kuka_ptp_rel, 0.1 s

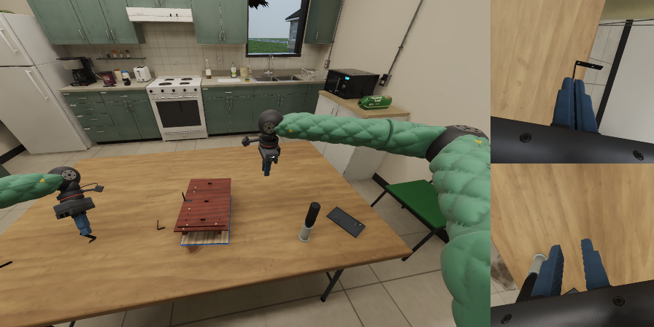R joints 88 50 -88 118 -91 90 -22, 677 -183 1045, 0 0 -100, 100 0 0, 22. L joints 97 71 -118 99 -59 94 -59, 588 501 918, -59 -29 -75, -78 -4 63, 0. Torso joints 715. Base. Camera 149 -11 1489, 79 -13 -60, -16 -99 0

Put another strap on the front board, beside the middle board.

R: PTP_REL {A1 0.08, A2 -0.02, A3 0.05, A4 0.00, A5 0.09, A6 0.08, A7 0.02}
L: PTP_REL {A1 0.91, A2 -1.88, A3 -0.39, A4 0.83, A5 0.42, A6 0.09, A7 7.36}
L: GRIP(0.0)
SET_torso({t1 -1.2})
